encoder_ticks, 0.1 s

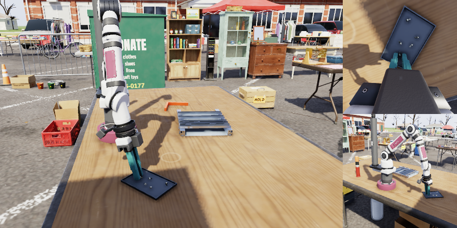R joints 87 39 120 33 21 -102, 70 -365 17, 20 -10 -97, -45 -89 0, 12. Camera 49 -1078 455, 17 93 -32, 98 -18 0
3034,2494,3409,2427,2289,890,12

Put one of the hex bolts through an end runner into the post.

3034,2494,3409,2427,2288,890,0
